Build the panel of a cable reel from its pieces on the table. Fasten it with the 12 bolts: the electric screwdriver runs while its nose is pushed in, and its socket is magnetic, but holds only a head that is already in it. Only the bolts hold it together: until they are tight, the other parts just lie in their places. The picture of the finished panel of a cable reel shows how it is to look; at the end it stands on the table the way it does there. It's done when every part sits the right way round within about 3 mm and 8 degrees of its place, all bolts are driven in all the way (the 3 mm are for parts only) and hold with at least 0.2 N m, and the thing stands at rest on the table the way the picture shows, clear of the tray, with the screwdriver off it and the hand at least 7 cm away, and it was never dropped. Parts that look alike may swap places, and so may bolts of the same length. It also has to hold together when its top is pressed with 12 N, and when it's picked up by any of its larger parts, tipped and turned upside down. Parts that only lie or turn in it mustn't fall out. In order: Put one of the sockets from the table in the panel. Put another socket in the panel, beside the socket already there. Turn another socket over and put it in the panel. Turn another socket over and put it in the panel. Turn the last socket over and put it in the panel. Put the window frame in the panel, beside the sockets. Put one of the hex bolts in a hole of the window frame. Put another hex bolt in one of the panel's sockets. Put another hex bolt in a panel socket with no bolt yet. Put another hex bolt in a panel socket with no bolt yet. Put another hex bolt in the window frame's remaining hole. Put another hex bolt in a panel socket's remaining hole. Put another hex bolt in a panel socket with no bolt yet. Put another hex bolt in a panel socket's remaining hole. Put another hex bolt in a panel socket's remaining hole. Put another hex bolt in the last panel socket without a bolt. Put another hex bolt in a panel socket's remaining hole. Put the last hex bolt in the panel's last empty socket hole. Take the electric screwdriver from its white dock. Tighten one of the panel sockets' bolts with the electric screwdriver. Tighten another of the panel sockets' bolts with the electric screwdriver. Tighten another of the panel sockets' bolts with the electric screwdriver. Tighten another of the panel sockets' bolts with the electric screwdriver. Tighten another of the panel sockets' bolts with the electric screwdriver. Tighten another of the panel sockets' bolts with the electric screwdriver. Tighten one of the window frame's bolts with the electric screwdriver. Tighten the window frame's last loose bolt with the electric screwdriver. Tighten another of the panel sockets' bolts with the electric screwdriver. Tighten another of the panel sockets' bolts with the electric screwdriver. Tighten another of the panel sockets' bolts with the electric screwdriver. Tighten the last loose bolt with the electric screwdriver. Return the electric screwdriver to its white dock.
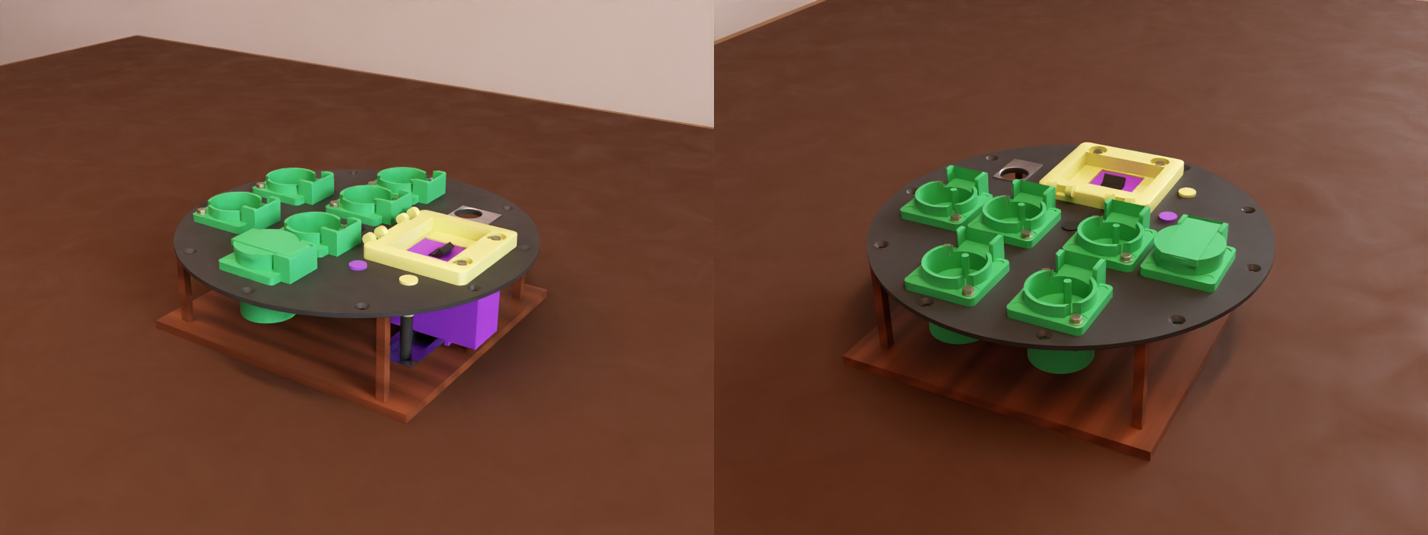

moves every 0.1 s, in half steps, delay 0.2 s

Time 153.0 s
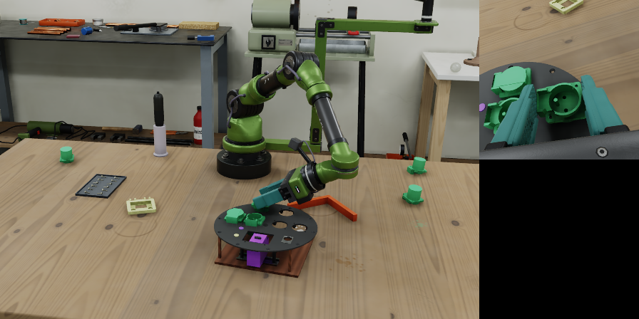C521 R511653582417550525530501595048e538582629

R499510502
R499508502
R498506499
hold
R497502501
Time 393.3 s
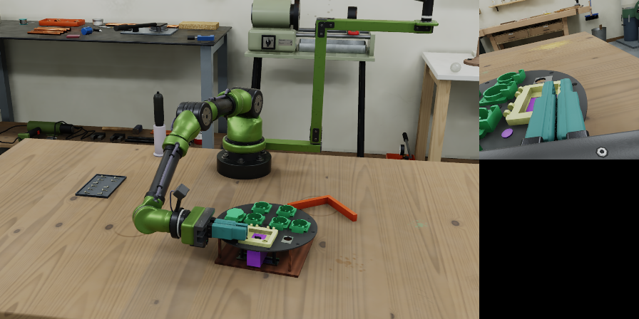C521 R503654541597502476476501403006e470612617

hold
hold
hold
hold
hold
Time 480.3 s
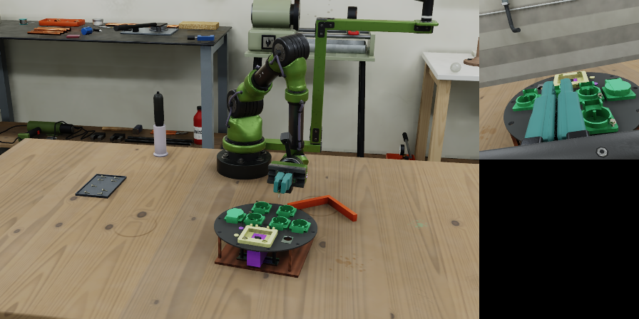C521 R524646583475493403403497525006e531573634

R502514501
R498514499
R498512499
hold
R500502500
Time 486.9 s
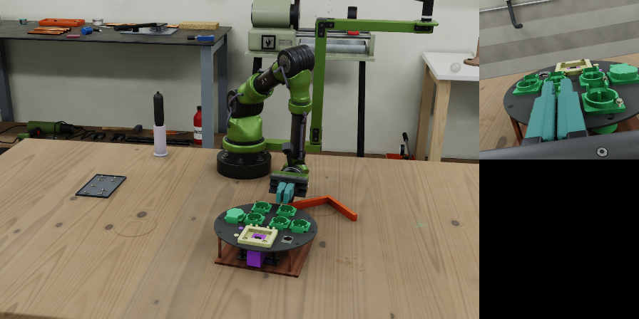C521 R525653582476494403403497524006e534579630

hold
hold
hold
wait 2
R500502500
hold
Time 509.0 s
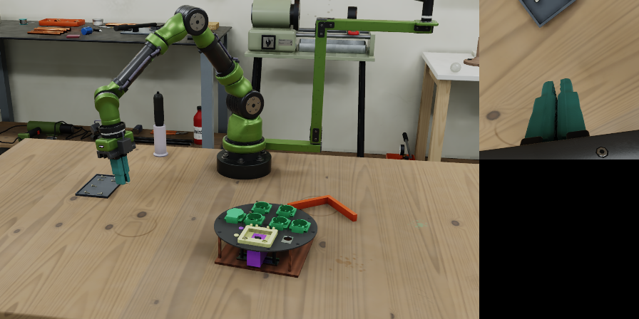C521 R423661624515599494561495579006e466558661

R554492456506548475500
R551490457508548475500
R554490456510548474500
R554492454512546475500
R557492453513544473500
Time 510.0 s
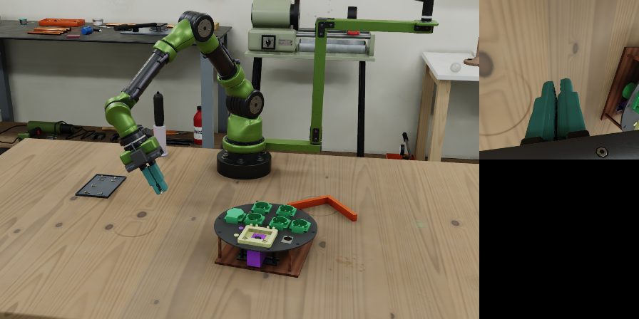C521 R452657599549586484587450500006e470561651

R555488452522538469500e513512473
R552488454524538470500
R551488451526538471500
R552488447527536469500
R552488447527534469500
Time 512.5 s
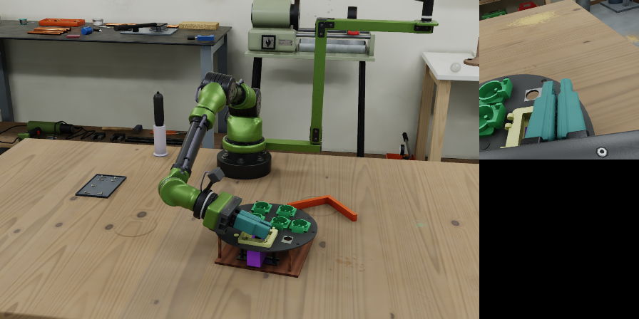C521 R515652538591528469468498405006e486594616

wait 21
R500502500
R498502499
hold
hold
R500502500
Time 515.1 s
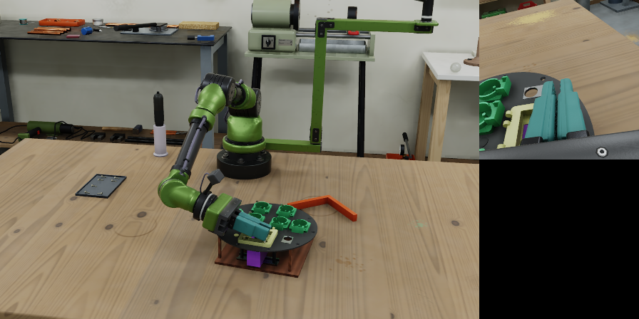C521 R514653537591528469468498405006e485594616

hold
R499502502
R497502501
hold
hold
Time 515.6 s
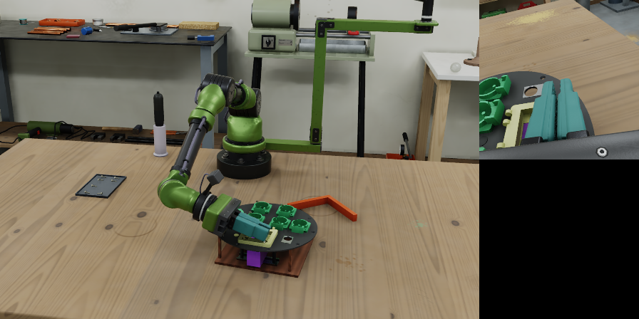C521 R514653538591528469468498405006e485594616

R500502500
hold
R499502502
hold
hold
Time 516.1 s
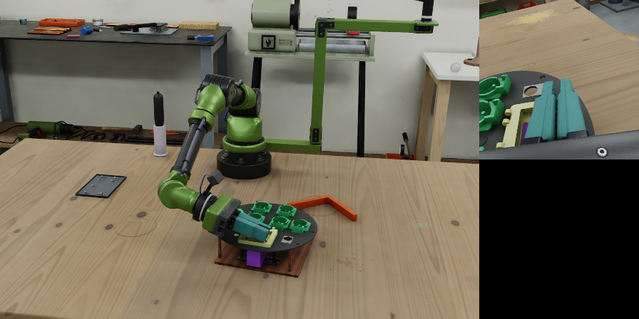C521 R514653538591528469468498405006e485595616

R498500499
hold
hold
hold
hold
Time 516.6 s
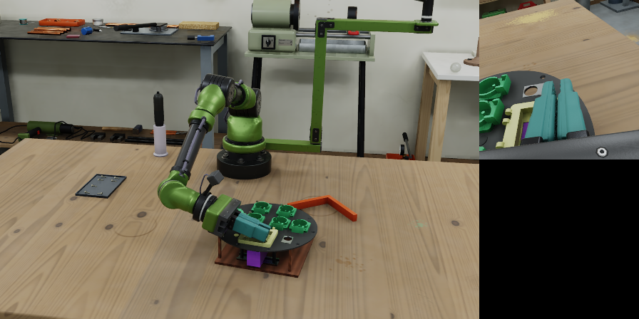C521 R514653538591528469468498405006e485595616

hold
hold
hold
hold
hold
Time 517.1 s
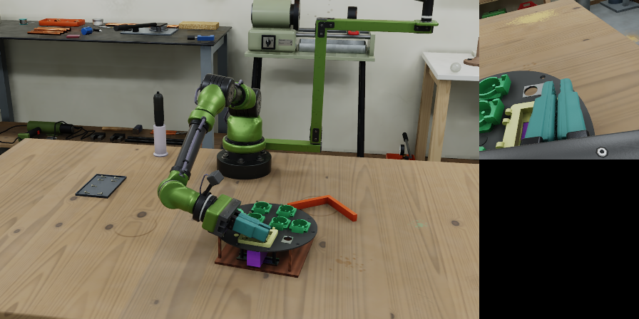C521 R514653538591528469468498405006e485595616

hold
hold
hold
hold
hold
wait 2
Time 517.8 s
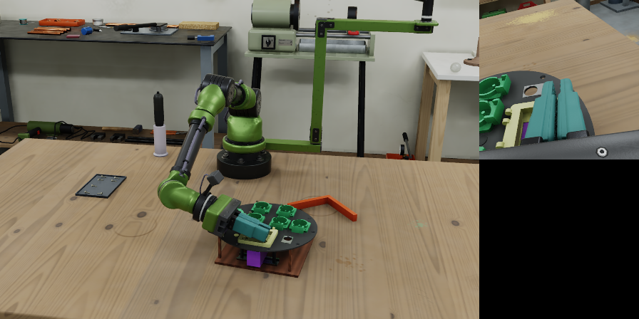C521 R514653538591528469468498405006e485595616

hold
hold
hold
hold
hold
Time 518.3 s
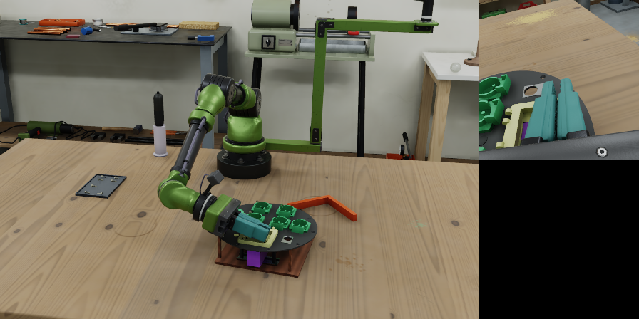C521 R514653538591528469468498405006e485595616

hold
hold
hold
R497502501
hold
R499504502
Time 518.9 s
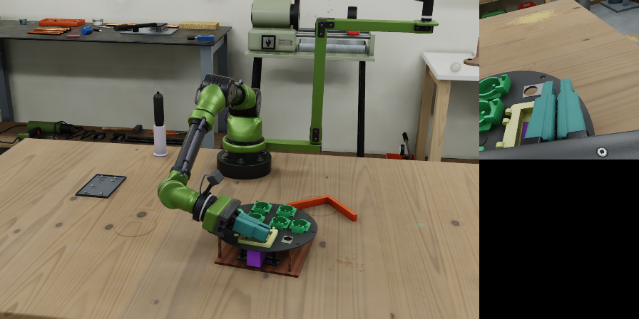C521 R514653538591528469468498405006e485595616

hold
hold
R498500499502500501514
R498500499502500501504
hold
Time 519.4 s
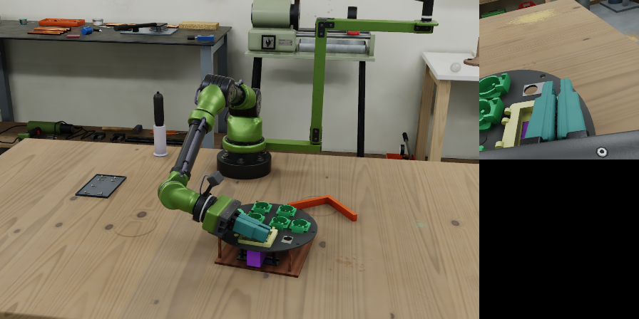C521 R514654538591528469468498405006e485595616

hold
hold
hold
hold
hold
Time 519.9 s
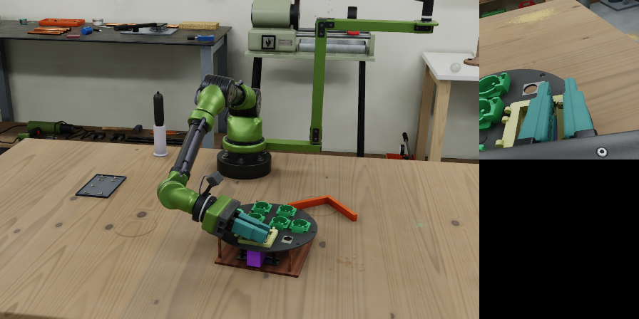C521 R514654538591528469468499405010e485595616

hold
hold
hold
hold
hold
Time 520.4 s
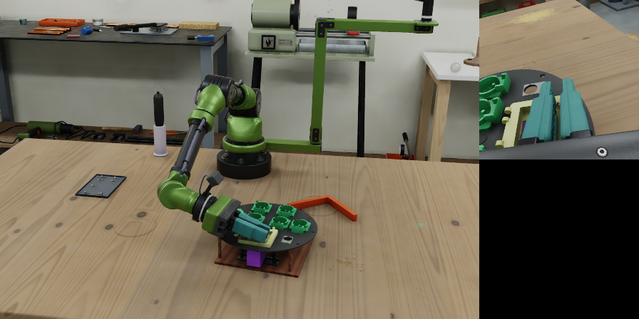C521 R514654538591528469468499405010e485595616

hold
hold
hold
hold
hold
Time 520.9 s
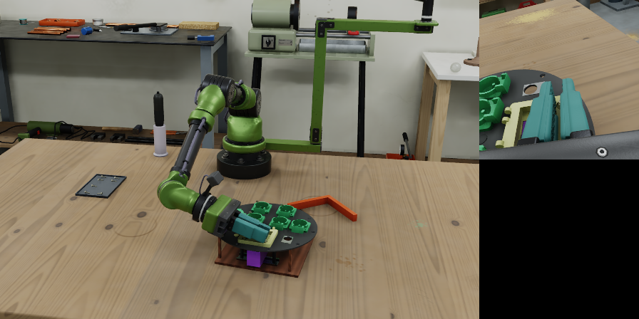C521 R514654538591528469468499405010e485595616

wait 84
R500496500
R497482503
R491468510
R471466531506502502500e500460519
R454470553514504502500
R442484565525506502500
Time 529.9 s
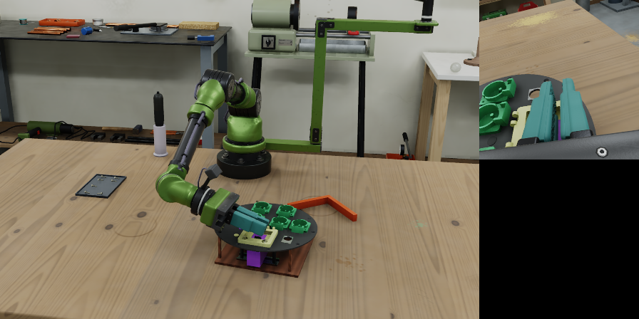C521 R513649539591528469468499405010e485592617

R435498574533510502500
R437506574541514503500
R444508570547516504500
R448510565549518505500
R449508561549520505500
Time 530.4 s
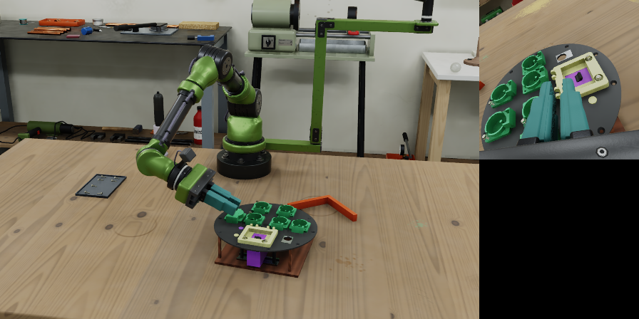C521 R497647558587539469458525413010e483579625

R450508560549522505500
R450510560548524507500
R448510559546526508500
R445510560544528508500
R443512562542530507500
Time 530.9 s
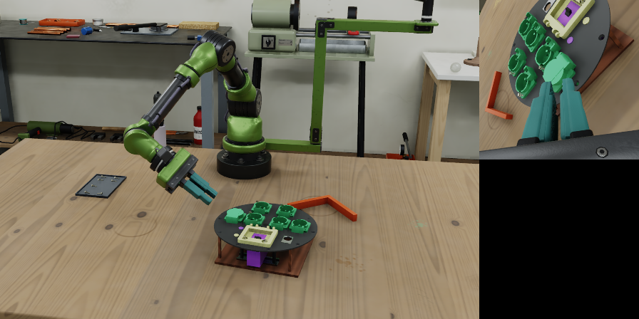C521 R482649574578557473440555442010e484571631

R445512560542530507500
R448512559542532507500
R448510559539534508500
R448510559537534510500
R448510559537536510500e511500497
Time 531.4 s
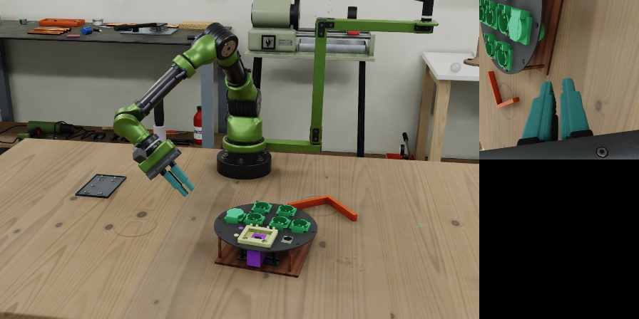C521 R468652591566572478425565487010e486568634

R448510559536538511500
R447510561534538511500
R447510561532540510500
R447510561530540512500
R448510559527542513500
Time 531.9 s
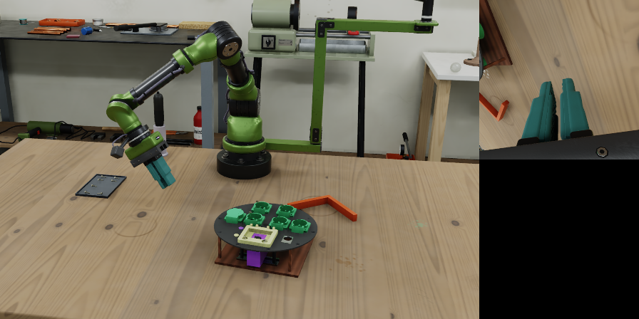C521 R453655607551584483423554535010e488567634

R448512559527542513500
R448510557527544513500
R450510558525544514500
R448510559522544515500
R445512560520546515500
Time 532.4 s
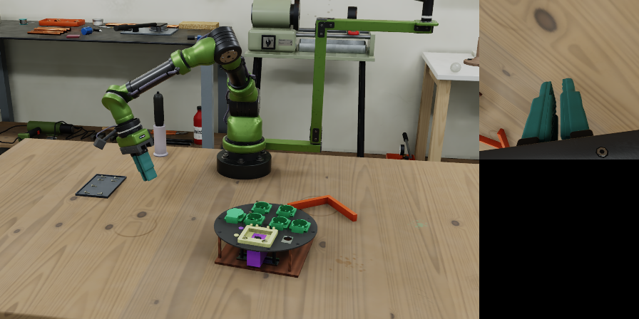C521 R439657623534593488441531575010e489570631

R447512563520546517500
R447510561518546516500
R447510563515546517500
R445514567514546517500
R441518567510540516500
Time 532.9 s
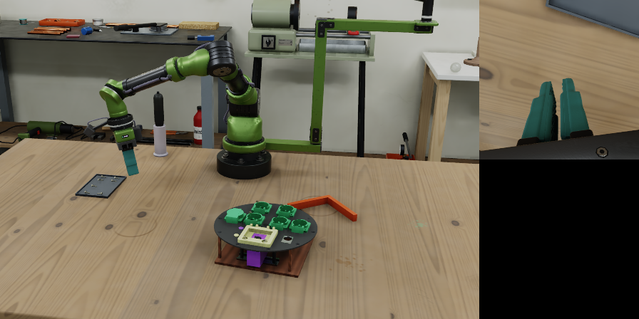C521 R424660640517598495476509597010e487577626

R440524565507530513500
R448530559506520508500
R462534549503512505500
R476532530501506504500
R488528513501502503500e483526495
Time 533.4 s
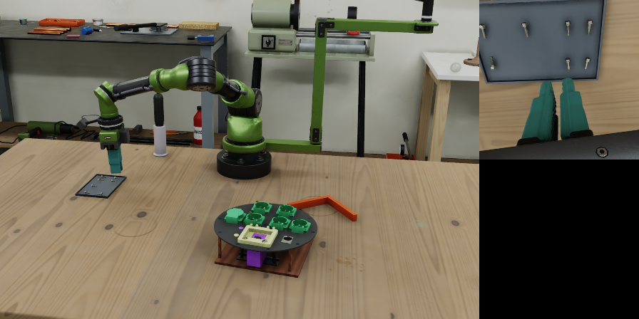C521 R410667657505600499505500600010e475587623

R496516505
R499506502
hold
hold
hold
hold
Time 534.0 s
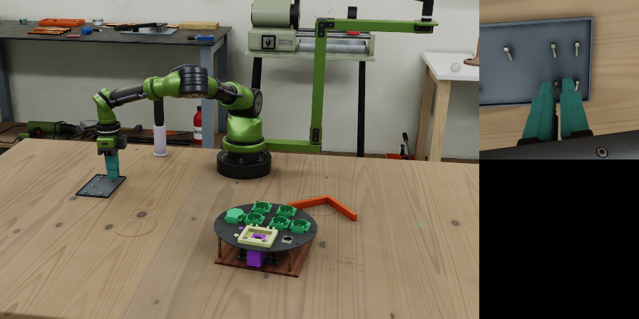C521 R407672660503600500507500600010e470591623

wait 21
R496500499
R485502500500502500500
R479506500
R482510498500502500500
R488512498
R494510500
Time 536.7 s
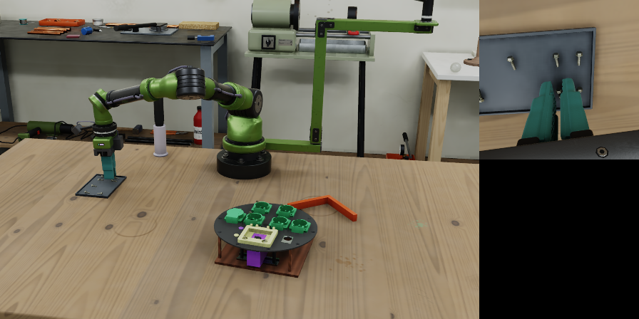C521 R404672660504600500508500600010e468593624

R497508501
R498508499
hold
R500502500
R500500500500500500497
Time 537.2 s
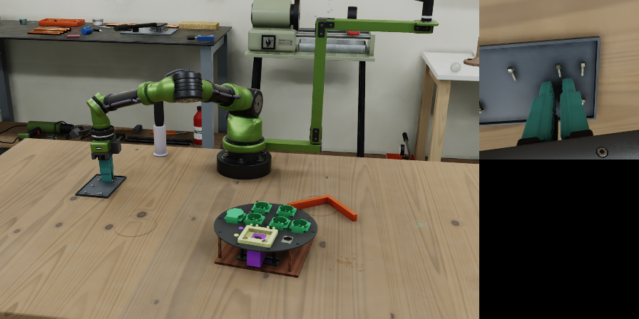C521 R403675659504600500508500600010e466595624

hold
R500500500500500500504
hold
hold
R500500500500500500507
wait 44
R503484497
R506466494
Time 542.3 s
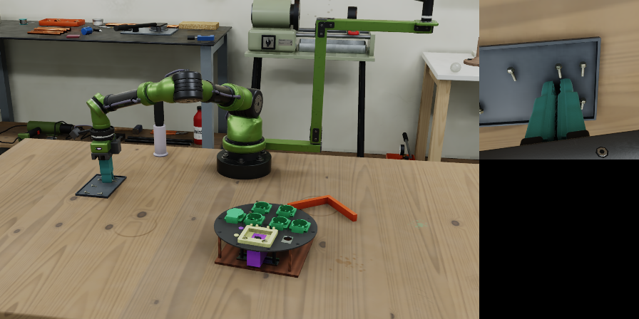C521 R403675660503600500508500600006e466595624

R522458476499492497500
R542456454500482494500
R552464437501470490500
R552474428500460485500
R550484430497454482500
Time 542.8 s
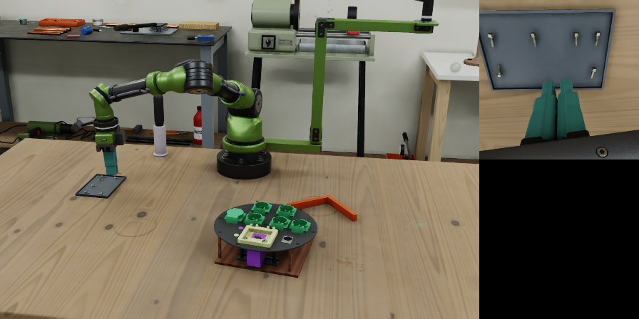C521 R409666652506600500499500600006e473589623

R545488437495450482500
R544492441493448481500
R542492440493450481500
R543492442491450481500
R547492446489450482500
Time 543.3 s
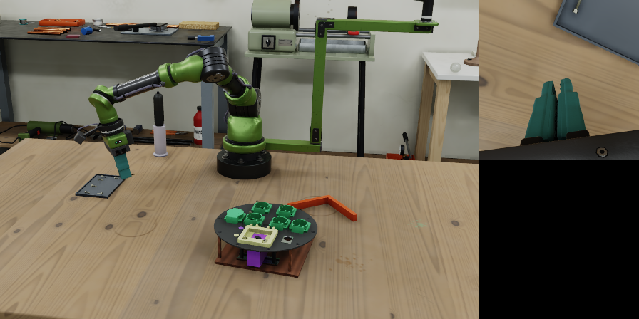C521 R422662635521598503456507589006e482581624

R548492448487450481500
R550492449488452479500
R550490449486452479500
R548490448483452480500
R548490448481454479500
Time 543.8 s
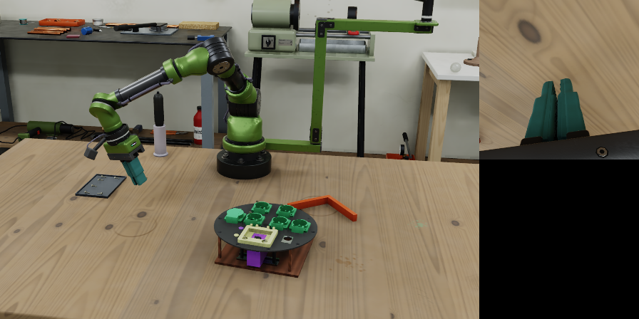C521 R435660620537593507423526559006e484576627

R549490451479456479500
R551488453478456478500
R551488453478456478500
R551488453476456478500
R552488456474456477500
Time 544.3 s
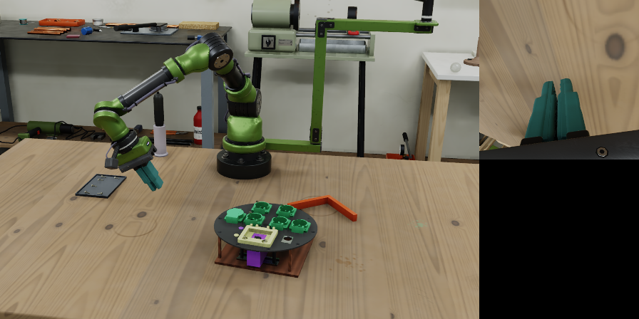C521 R448657607551586509414549515006e483573630

R554488456473458479500
R553488458473460479500
R555488459472462476500
R554488461470462476500
R554488462467462477500
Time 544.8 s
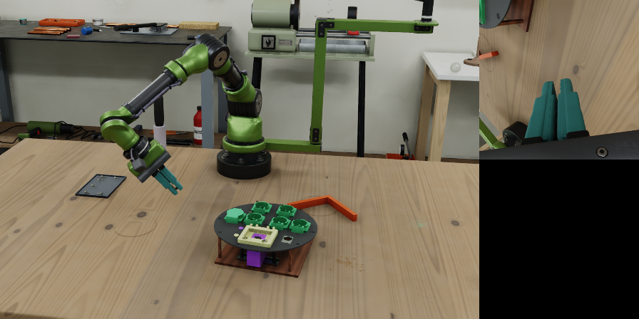C521 R463653595564576512430564469006e481574630

R553486464465464476500
R553486464466466475500
R553486466466466475500
R553486466464468476500
R551488466462470475500
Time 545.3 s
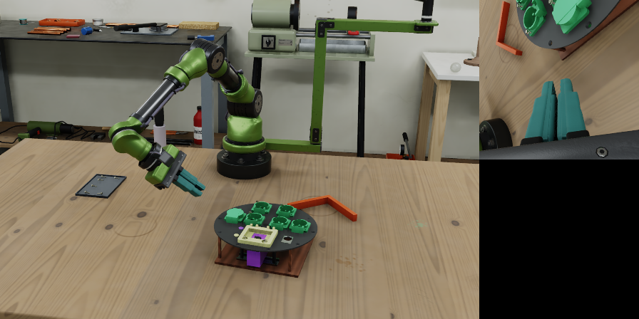C521 R477650584575564515462560430006e478576629

R550490468462472475500
R550490470462472475500
R552490468460474475500
R555488465460476475500
R563492461461478477500
